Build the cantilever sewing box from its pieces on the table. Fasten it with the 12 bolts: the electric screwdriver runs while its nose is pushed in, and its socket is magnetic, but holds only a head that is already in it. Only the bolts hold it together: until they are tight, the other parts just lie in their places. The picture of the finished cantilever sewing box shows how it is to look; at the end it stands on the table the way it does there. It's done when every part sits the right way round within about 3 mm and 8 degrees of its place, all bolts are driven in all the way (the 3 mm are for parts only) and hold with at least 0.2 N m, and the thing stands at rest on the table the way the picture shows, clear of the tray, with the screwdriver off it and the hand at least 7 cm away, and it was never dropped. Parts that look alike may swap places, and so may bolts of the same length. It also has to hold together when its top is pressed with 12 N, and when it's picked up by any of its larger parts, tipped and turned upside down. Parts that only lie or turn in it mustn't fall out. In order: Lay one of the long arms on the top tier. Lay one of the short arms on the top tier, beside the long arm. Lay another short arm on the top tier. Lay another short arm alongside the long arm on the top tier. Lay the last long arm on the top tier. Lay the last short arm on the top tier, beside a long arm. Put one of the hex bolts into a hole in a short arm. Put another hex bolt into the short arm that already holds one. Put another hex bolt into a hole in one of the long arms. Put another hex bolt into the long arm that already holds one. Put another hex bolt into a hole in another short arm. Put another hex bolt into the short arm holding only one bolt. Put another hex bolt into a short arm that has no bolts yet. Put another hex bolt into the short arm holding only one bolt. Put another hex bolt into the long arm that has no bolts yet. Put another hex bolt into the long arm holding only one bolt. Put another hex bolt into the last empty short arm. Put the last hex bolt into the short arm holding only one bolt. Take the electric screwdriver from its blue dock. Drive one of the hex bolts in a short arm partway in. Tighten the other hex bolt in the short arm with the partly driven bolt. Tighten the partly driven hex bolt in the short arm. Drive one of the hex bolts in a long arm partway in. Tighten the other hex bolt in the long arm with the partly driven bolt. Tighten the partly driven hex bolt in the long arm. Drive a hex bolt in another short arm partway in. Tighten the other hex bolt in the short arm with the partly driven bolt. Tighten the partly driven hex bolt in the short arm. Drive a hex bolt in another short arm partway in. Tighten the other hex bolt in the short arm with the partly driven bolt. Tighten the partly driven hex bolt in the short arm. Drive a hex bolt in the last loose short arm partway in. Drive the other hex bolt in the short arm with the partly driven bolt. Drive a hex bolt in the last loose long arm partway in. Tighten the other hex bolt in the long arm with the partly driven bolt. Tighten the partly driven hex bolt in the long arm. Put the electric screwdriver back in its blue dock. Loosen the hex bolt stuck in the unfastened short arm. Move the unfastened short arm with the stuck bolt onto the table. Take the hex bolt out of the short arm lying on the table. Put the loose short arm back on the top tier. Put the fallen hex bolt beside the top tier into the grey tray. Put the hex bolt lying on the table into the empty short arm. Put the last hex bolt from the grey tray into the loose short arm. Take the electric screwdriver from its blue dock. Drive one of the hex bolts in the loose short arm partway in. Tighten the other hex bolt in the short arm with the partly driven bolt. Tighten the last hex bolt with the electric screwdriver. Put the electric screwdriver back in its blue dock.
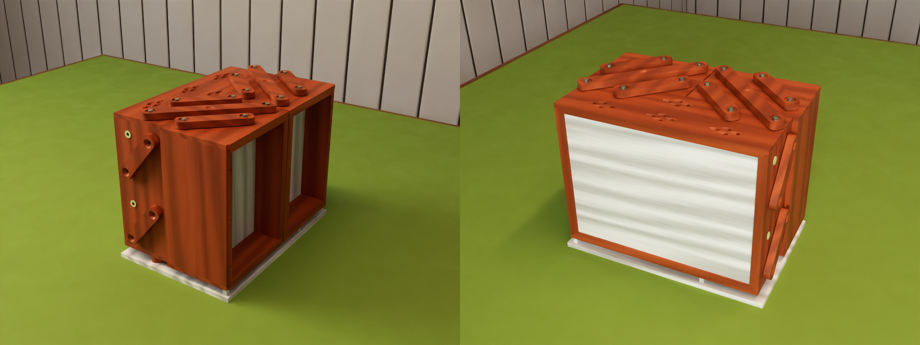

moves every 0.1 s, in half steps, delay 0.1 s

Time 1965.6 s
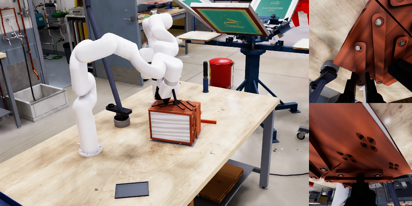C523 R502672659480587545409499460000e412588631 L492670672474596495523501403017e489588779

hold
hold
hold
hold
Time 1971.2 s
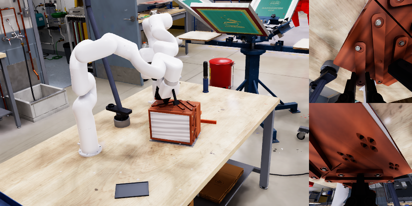C523 R502672659480587545409499460000e412588631 L492670672474596495523501403017e489588779

hold
hold
hold
hold
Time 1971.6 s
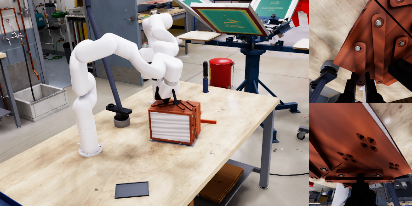C523 R502672659480587545409499460000e412588631 L492670672474596495523501403017e489588779

hold
hold
hold
hold
hold
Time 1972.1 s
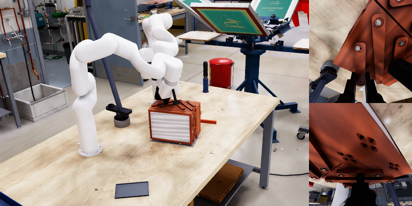C523 R502672659480587545409499460000e412588631 L492670672474596495523501403017e489588779

hold
hold
hold
hold
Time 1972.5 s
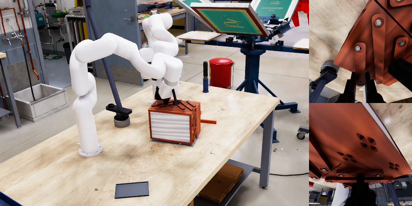C523 R502672659480587545409499460000e412588631 L492670672474596495523501403017e489588779

hold
hold
hold
hold
hold
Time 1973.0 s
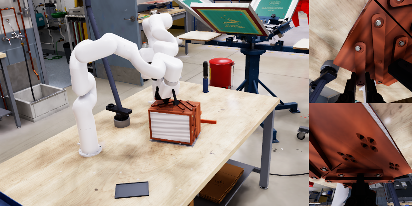C523 R502672659480587545409499460000e412588631 L492670672474596495523501403017e489588779

hold
hold
hold
hold
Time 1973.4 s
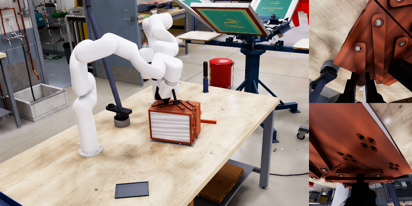C523 R502672659480587545409499460000e412588631 L492670672473596495523501403017e489588779

hold
hold
hold
hold
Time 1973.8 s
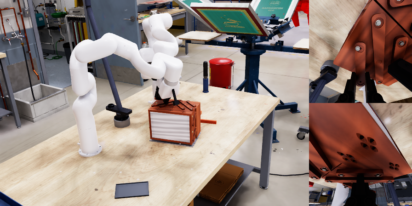C523 R502672659480587545409499460000e412588631 L492670672474596495523501403017e489588779

hold
hold
hold
hold
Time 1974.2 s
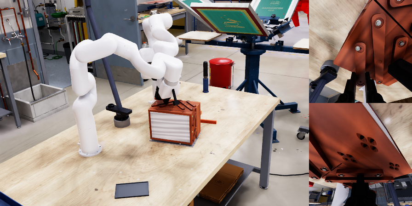C523 R502672659480587545409500460000e412588631 L492670672474596495523501403017e489588779

hold
hold
hold
R504494496
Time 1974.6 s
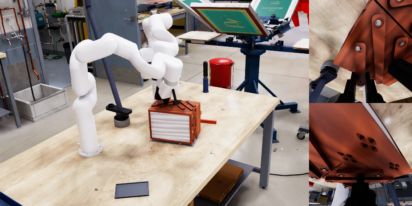C523 R502672659480587545409499460000e412588631 L492670672474596495523501403017e489588779

R508482481
R517466464
R525454445
R525454445
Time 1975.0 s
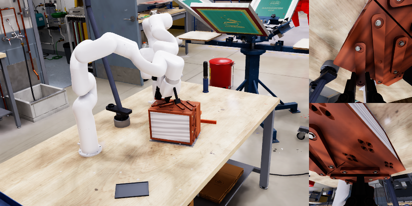C523 R504668654480587545408500460000e413588631 L492670672474596495523501403017e489588779

R521462448
R510476461498498500534
R494486460496496498500
R481490448491492495500
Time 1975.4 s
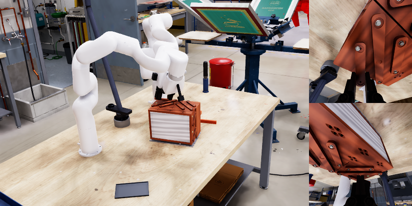C523 R507661645480587544409500459000e416589629 L492670672474596495523501403017e489588779

R469490429485490493500
R462488417481488492500
R457486412481486492500
R455486406481484490500
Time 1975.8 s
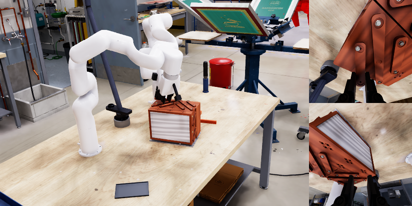C523 R500659630482592534412500452030e410588629 L492670672474596495523501403017e489588779

R457484406481486490500
R457484406481484490500
R457486406481486490500
R457488408481486488500
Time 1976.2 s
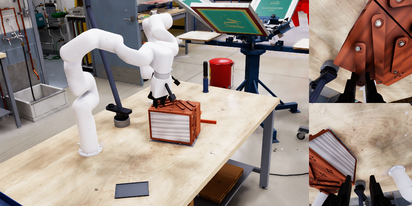C523 R492656610486597520418500443034e401587630 L492670672474596495523501403017e489588779

R457482404481486486500
R459484407483486488500
R459484411485486487500
R462486419485486489500
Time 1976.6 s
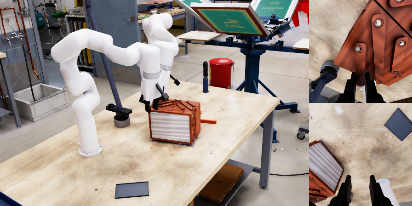C523 R483653591494600507424500435034e392586632 L492670672474596495523501403017e489588779

R472490440487490491500
R485494465491494495500
R492496481
hold
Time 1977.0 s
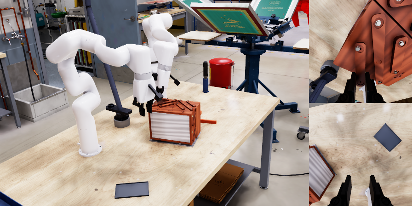C523 R478651580499600500428499431034e386587633 L492670672474596495523501403017e489588779

hold
hold
hold
hold
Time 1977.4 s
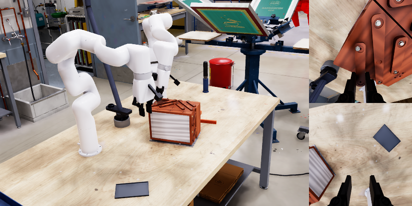C523 R478651580499600499428499431034e386587633 L492670672474596495523501403017e489588779

hold
hold
hold
hold
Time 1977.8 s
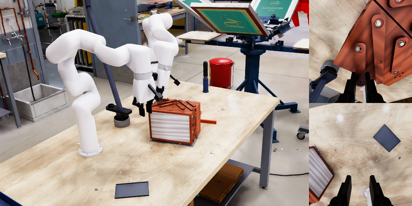C523 R478651580499600499428499431034e386587633 L492670672473596495523501403017e489588779

hold
hold
hold
hold
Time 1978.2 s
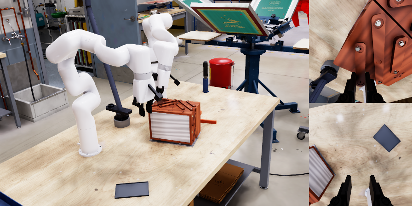C523 R478651580499600499428499431034e386587633 L492670672474596495523501403017e489588779

hold
hold
L500498500
hold
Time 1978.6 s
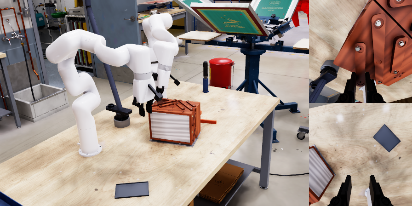C523 R478651580499600499428499431034e386587633 L492670672474596495523501403017e489588779

L500496500
hold
hold
hold
hold
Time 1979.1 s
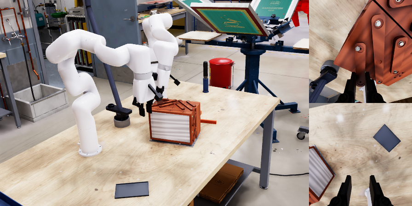C523 R478651580499600499428499431034e386587633 L492670673474596495523501403017e489588779

hold
hold
hold
hold
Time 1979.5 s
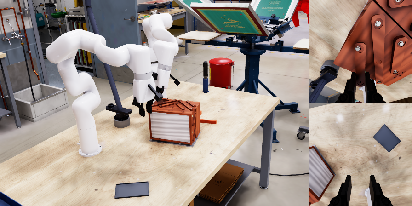C523 R478651580499600499428499431034e386587633 L492669673474596495523501403017e489588779

hold
hold
hold
hold
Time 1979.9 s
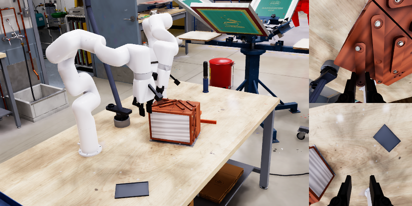C523 R478651580499600499428499431034e386587633 L492669672474596495523501403017e489588779

hold
hold
hold
hold
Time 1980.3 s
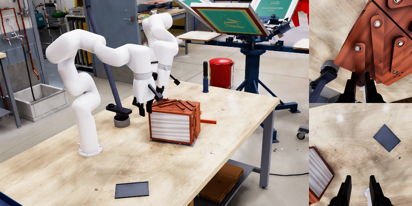C523 R478651580499600499428499431034e386587633 L492669672474596495523501403016e489588779

L500500500
hold
hold
hold
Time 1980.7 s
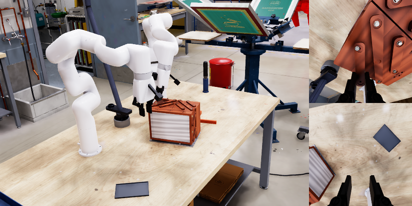C523 R478651580499600499428499431034e386587633 L492669672474596495523501403015e489588779

hold
hold
hold
hold
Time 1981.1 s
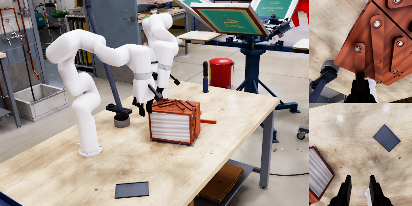C523 R478651580499600499428499431034e386587633 L492669672474596495523501403000e489588779

hold
hold
hold
hold
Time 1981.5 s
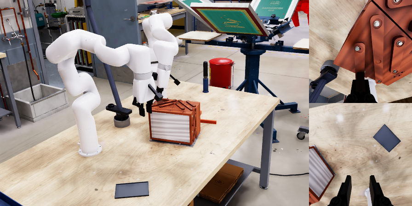C523 R478651580499600499428499431034e386587633 L492669672474596495523501403000e489588779

hold
hold
hold
hold
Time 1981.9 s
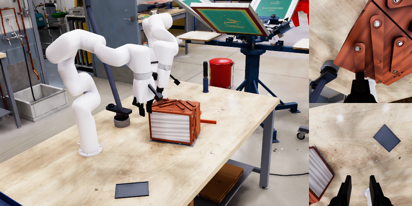C523 R478651580499600499428499431034e386587633 L492669672474596495523501403000e489588779

hold
hold
hold
hold
hold
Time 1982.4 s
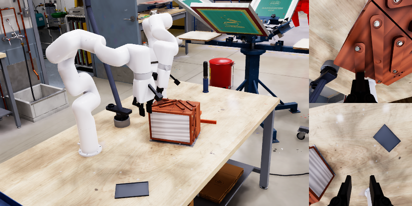C523 R478651580499600499428499431034e386587633 L492669672474596495523501403000e489588779

hold
hold
hold
hold
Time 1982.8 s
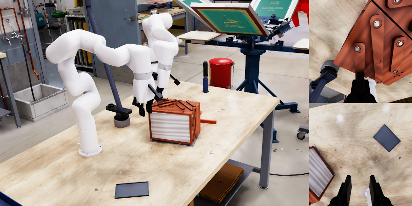C523 R478651580499600499428499431034e386587633 L492669672474596495523501403000e489588779

hold
hold
hold
hold
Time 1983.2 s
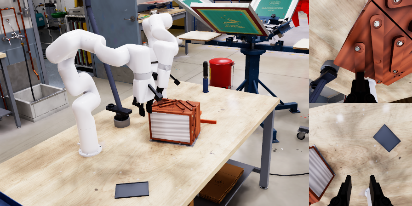C523 R478651580499600499428499431034e386587633 L492669672474596495523501403000e489588779

hold
hold
hold
hold
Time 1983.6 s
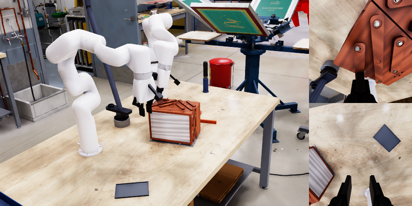C523 R478651580499600499428499431034e386587633 L492669672474596495523501403000e489588779

hold
hold
hold
hold
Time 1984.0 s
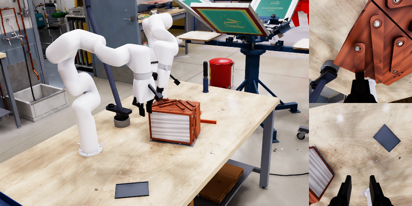C523 R478651580499600499428499431034e386587633 L492669672474596495523501403000e489588779

hold
hold
hold
hold
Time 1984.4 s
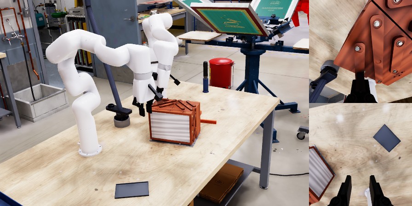C523 R478651580499600499428499431034e386587633 L492669672474596495523501403000e489588779

hold
hold
hold
hold
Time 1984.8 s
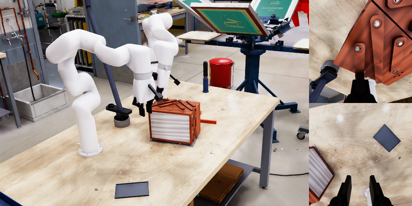C523 R478651580499600499428499431034e386587633 L492669672474596495523501403000e489588779

hold
hold
hold
hold
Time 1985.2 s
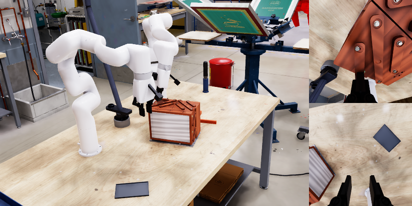C523 R478651580499600499428499431034e386587633 L492669672474596495523501403000e489588779

hold
hold
hold
hold
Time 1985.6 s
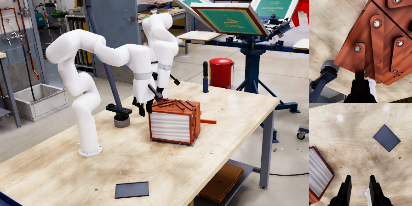C523 R478651580499600499428499431034e386587633 L492669672474596495523501403000e489588779

hold
hold
hold
hold
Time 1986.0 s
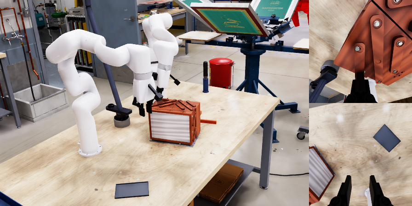C523 R478651580499600499428499431034e386587633 L492669672474596495523501403000e489588779

hold
hold
hold
hold
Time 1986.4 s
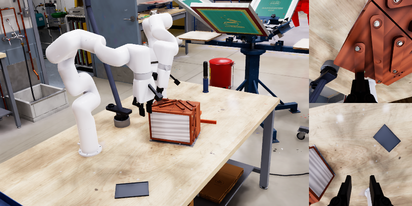C523 R478651580499600499428499431034e386587633 L492669672474596495523501403000e489588779

hold
hold
hold
hold
hold
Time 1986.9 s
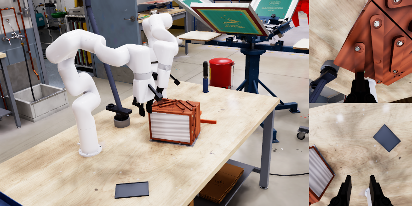C523 R478651580499600499428499431034e386587633 L492669672474596495523501403000e489588779

hold
hold
hold
hold
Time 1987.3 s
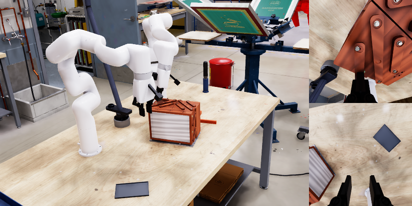C523 R478651580499600499428499431034e386587633 L492669672474596495523501403000e489588779

hold
hold
hold
hold
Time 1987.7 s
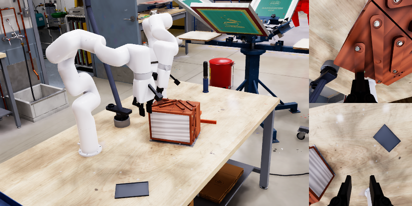C523 R478651580499600499428499431034e386587633 L492669672474596495523501403000e489588779

hold
hold
hold
hold
